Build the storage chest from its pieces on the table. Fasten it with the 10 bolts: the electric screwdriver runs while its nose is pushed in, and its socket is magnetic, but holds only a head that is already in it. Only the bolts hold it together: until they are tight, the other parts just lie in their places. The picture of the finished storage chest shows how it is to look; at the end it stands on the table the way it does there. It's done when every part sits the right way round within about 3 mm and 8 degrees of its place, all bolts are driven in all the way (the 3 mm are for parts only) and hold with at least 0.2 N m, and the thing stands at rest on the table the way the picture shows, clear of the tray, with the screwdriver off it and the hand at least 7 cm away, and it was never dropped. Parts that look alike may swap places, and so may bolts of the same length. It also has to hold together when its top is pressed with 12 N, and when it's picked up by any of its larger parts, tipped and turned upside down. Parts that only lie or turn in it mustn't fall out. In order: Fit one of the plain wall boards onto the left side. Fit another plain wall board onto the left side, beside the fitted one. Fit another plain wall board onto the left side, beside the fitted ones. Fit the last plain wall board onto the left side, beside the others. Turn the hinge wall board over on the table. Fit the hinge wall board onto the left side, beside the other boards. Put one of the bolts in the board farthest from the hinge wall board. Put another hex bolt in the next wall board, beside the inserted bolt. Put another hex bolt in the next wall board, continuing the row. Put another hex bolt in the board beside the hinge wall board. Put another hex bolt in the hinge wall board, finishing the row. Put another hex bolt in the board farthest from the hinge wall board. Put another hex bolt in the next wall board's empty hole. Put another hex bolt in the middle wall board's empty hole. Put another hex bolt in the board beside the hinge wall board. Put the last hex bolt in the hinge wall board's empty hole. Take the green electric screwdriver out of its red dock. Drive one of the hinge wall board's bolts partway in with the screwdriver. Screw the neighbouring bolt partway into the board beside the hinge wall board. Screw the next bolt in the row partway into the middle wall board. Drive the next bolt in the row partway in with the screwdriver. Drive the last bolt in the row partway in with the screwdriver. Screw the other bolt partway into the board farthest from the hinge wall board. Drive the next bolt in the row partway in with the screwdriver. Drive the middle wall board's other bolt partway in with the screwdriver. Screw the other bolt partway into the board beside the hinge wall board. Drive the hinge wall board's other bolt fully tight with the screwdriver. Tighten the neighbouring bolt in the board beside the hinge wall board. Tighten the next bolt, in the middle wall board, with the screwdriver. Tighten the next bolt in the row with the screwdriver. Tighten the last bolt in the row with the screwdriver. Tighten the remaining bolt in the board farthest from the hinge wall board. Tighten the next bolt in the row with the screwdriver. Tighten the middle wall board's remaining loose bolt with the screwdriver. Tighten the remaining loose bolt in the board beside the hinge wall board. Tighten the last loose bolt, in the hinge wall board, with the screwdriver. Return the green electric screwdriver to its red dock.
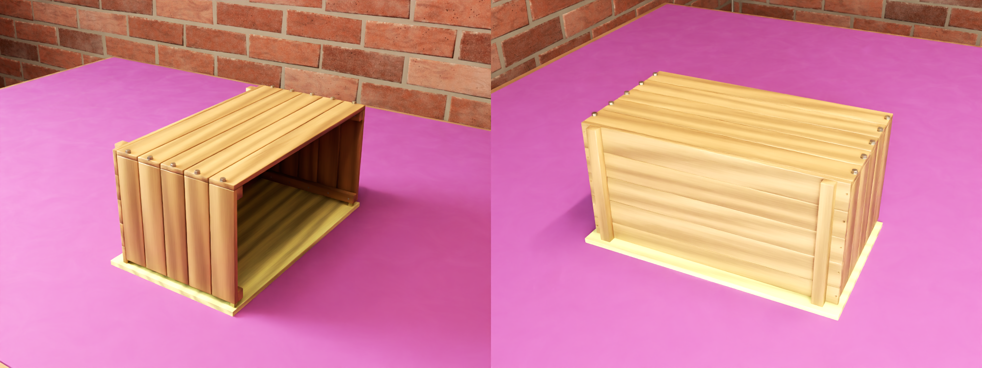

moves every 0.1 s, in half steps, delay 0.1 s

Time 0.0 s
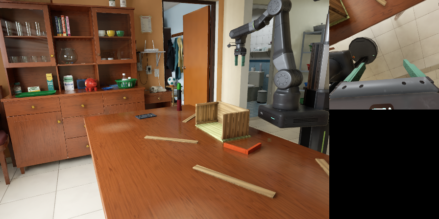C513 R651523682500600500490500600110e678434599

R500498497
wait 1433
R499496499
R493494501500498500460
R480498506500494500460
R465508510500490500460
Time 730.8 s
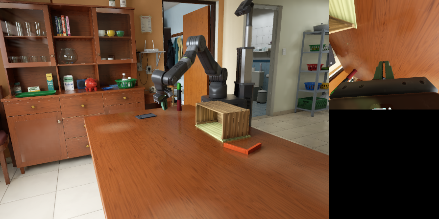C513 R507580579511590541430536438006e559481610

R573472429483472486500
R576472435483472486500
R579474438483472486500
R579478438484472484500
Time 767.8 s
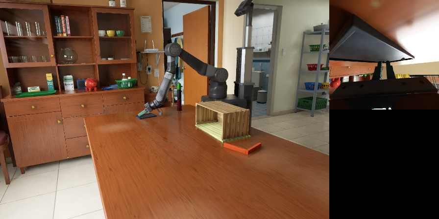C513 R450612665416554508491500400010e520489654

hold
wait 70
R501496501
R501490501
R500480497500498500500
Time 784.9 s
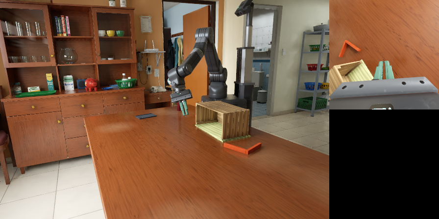C513 R533579534520591464405527516006e570470612

R528488491500474506500
R525488494499474504500
R525488494499474504500
R527488493499474504500
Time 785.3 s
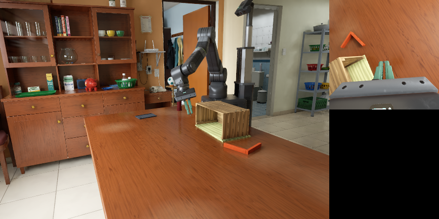C513 R539577532523592468403523497006e573470611

R527490493499474504500
R528490494499474504500
R528490494497474506500
R528488494499472504500
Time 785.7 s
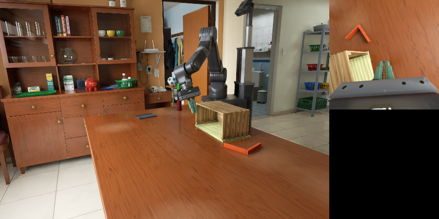C513 R545575530526592472405519477006e576470610

R527490496499472504500
R525490497499474504500
R525490497497474503500
R525488497497474503500
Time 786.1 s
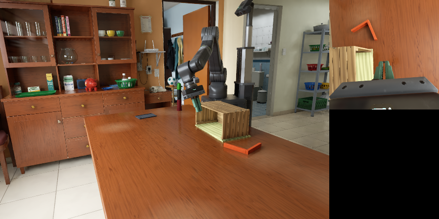C513 R550573528528593476411516457006e578470609

R525488497497474503500
R527488499497474503500
R528490500497474503500
R528490500499472504500
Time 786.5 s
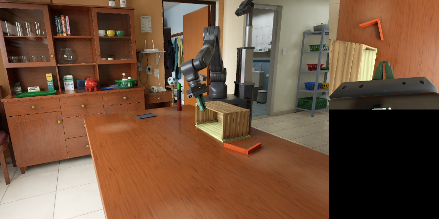C513 R556571527531593481421513440006e581469608

R527490499499472504500
R528488497497474503500
R527488499497474500500
R525488500497474500500
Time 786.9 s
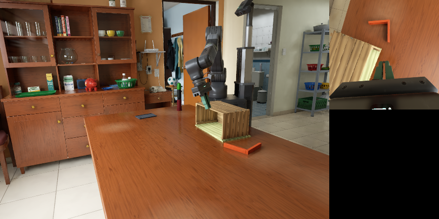C513 R562569527532594486435511424006e584469607

R525490500497474503500
R527490501497472503500
R525490503499472501500
R524490501497474500500
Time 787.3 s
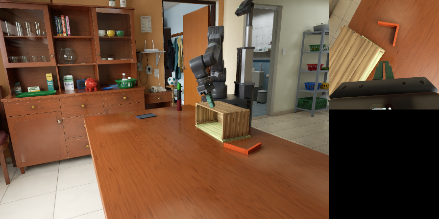C513 R568567526533594492455508411006e587469606

R525490503497474500500
R525488503496474501500
R524488501496474501500
R524488501499472501500
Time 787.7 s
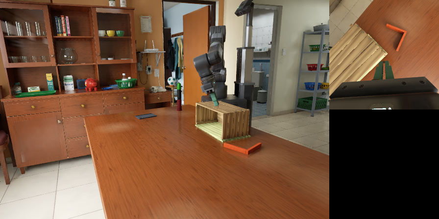C513 R573565526534594495471505404006e589469606

R525488500499472501500
R525488500497474500500
R525488503497474500500
R524488504497474500500
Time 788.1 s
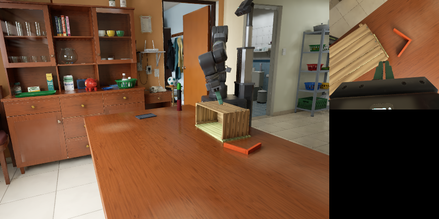C513 R578563526534594501492504400006e592469605

R524488504499472499500
R523488503497472497500
R523488503497474497500
R524488504497474500500
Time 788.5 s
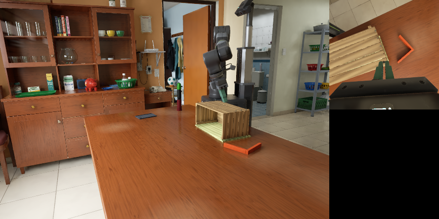C513 R584560526534594506513502401006e595470604

R524492504497474500500
R521498504499476499500
R517514506499480499500
R513532504499486499500
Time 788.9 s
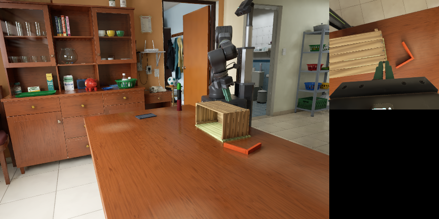C513 R588561527533594511530501405006e598470603

R507542501499492499500
R504544501
R503536503
R501522504
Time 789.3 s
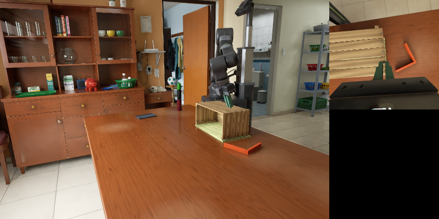C513 R590570527533594512534500406006e598474600

R500510503
hold
hold
hold
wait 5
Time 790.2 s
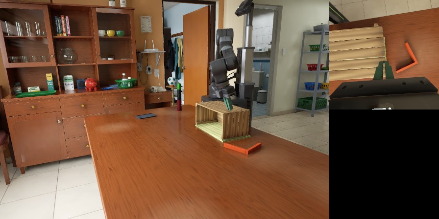C513 R590571527533594512534500406006e598474600

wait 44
R499504501
R499508501
R500508500
R501506501
R500504503
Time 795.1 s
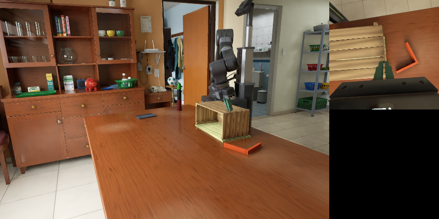C513 R589573527533594512534500406006e598475599

hold
hold
R500500503
hold
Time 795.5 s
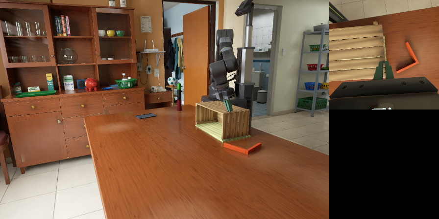C513 R589574527533594512534500406006e598475599

R500500503
hold
hold
R500502500
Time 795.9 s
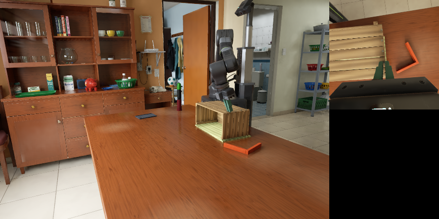C513 R589574527533594512534500406006e598475599

hold
hold
R500498503
hold
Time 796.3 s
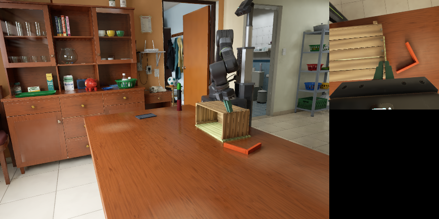C513 R589574527533594512534500406006e598476599

hold
hold
hold
hold
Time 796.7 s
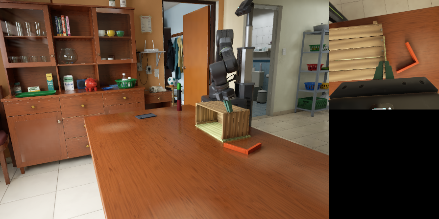C513 R589574527533594512534500406006e598476599

hold
hold
hold
hold
hold
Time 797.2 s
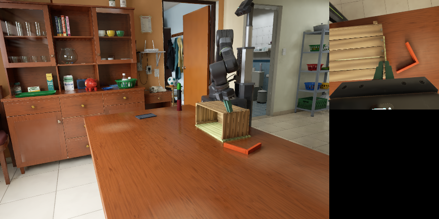C513 R589574527533594512534500406006e598476599

hold
hold
hold
hold
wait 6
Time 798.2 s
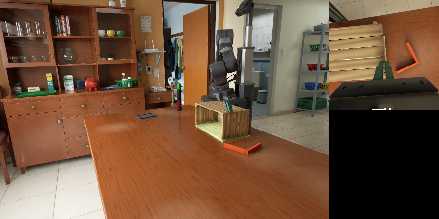C513 R589574527533594512534500406006e598476599

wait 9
R500500503500500500515
R500500503500500500514
hold
hold
hold
hold
hold
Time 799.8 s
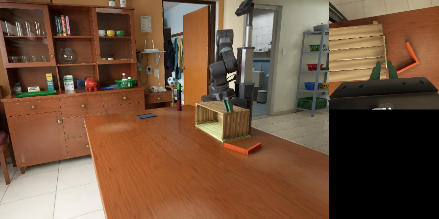C513 R589574527533594512534500406020e597476599

hold
hold
hold
hold
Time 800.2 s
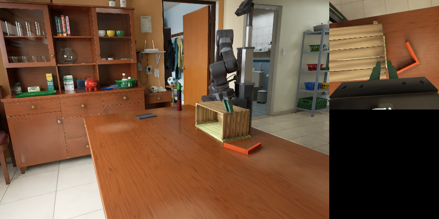C513 R589574527533594512534500406020e597476599

hold
hold
hold
hold
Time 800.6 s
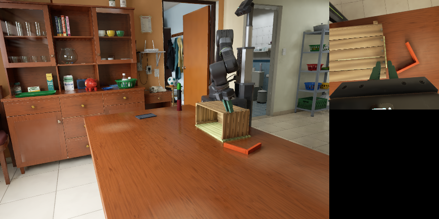C513 R589574527533594512534500406020e597476599

hold
hold
hold
hold
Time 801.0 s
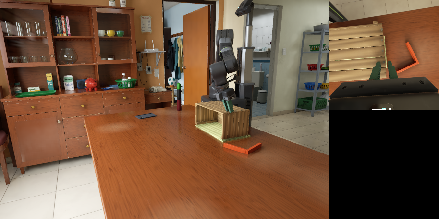C513 R589574527533594512534500406020e597476599

hold
hold
hold
hold
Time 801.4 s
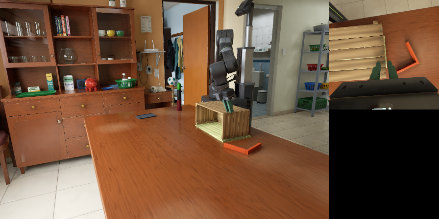C513 R589574527533594512534500406020e597476599

hold
hold
hold
hold
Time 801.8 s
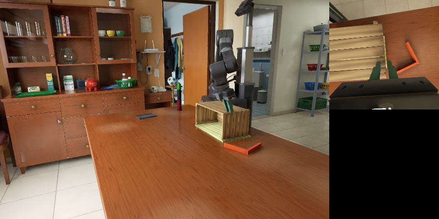C513 R589574527533594512534500406020e597476599

hold
hold
hold
hold
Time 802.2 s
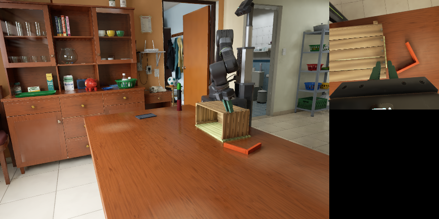C513 R589574527533594512534500406020e597476599

hold
hold
hold
hold
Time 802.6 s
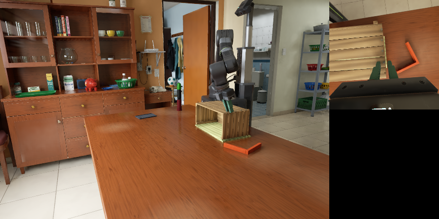C513 R589574527533594512534500406020e597476599

hold
hold
hold
hold
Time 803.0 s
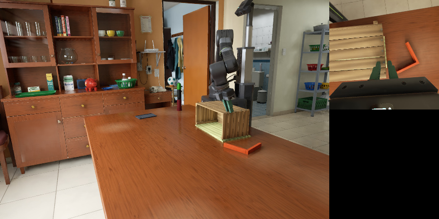C513 R589574527533594512534500406020e597476599

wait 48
R499496501
R497490503
R484486507501502504500
R469486511503506508500
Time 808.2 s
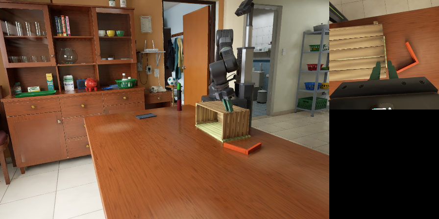C513 R588573528532594512533501406020e597475599

R445494519504512513500
R424504526506516520500
R410512531507516524500
R401514537509518525500
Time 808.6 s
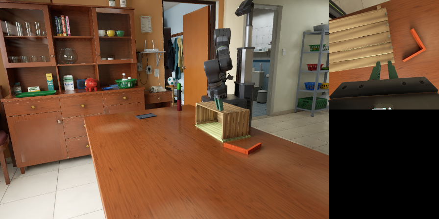C513 R572573532520597513522509403020e593474601

R400516541509520525500
R401514543509518525500
R401510546507518527500
R398508546507518527500
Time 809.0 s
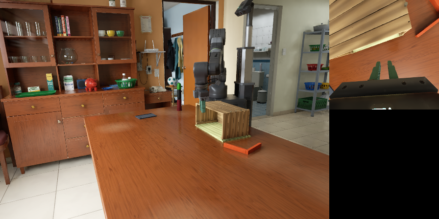C513 R550577542504598518505517402020e586474603

R400506547507516527500
R398506546509514528500
R400504550509514528500
R403504555507516527500
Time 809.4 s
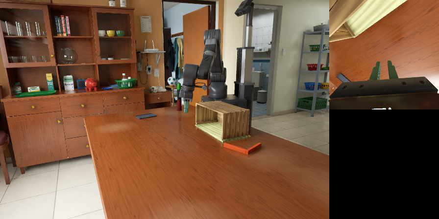C513 R527578552487596524489523403020e579475604

R404500560506514528500
R404498563506512528500
R407496560506512528500
R410494560506512528500
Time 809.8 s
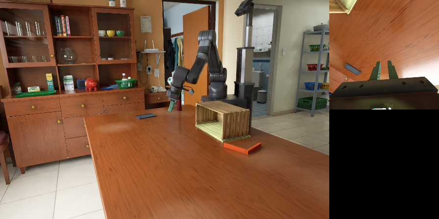C513 R503578566469590531473523407020e571475608

R414492561506510528500
R417490564506508528500
R417488567506508528500
R417486570506508528500
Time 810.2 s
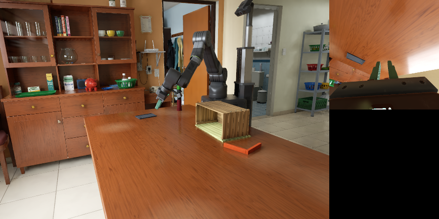C513 R484576580453580538462520410020e563476612

R418486571506506528500
R418486571506502528500
R421488574506500528500
R424488577504500527500
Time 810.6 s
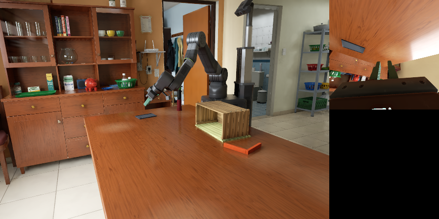C513 R468574594441569542457516411020e555476618

R427492579503498525500
R430496579503496525500
R437504581503492523500
R442510584501488521500
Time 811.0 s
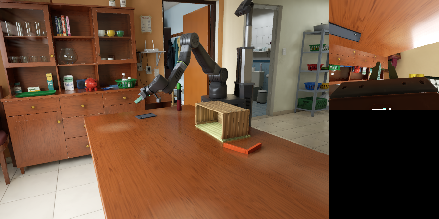C513 R452574611428556541457510410020e545477627

R451518586500486517500
R461530585497484511500
R476542581496484504500
R493554578496482499500
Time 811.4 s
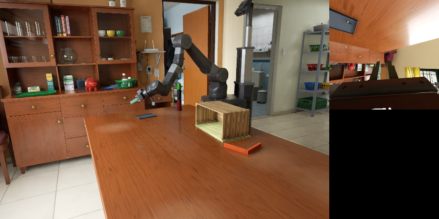C513 R443581630419550532466506406020e534478641

R512562574493482493500
R526566568490484487500
R537566562490486484500
R545566559491488483500
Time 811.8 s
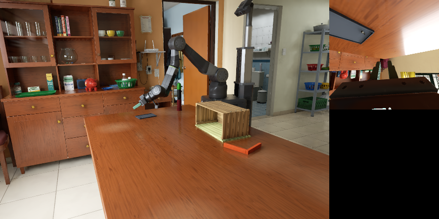C513 R448595645421558519478502403020e526479656

R544560549493492484500
R535552535496494487500
R523540520
R511526508499500496500
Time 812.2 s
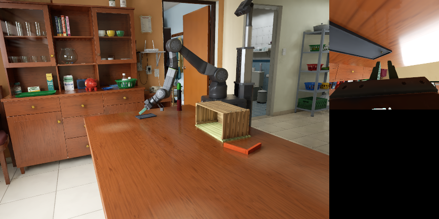C513 R455607653425565514482501402020e521482664

R503512503499500499500
hold
hold
R501498499
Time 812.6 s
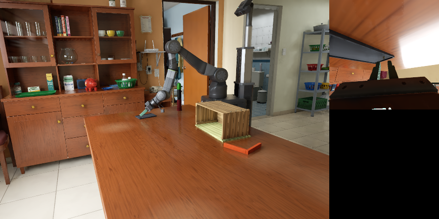C513 R456609653426566513482500402020e521483664

hold
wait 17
R501498501500500500492
R501500501
R503502500
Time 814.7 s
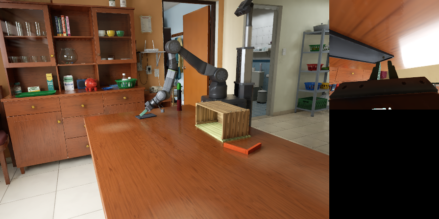C513 R456609653426566513482500402018e521484664

R504506499
R504508499
R503508500
R503510500
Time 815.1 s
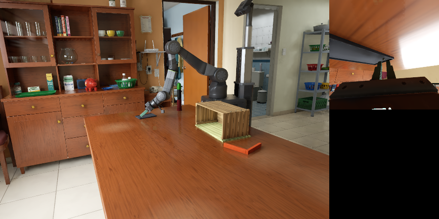C513 R456611653426566513482500402012e520485664

R501508499
R501506499
R501504501
R501502501
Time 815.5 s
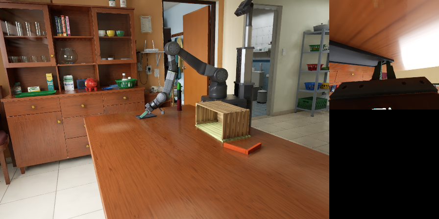C513 R456613652426566513482500402012e519487663

hold
R503502500500500500488
hold
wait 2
R501502501
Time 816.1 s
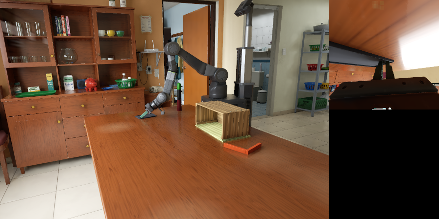C513 R456612652425565513483500402006e519487663

hold
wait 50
R501496501
R501488501
R493472496500502503500
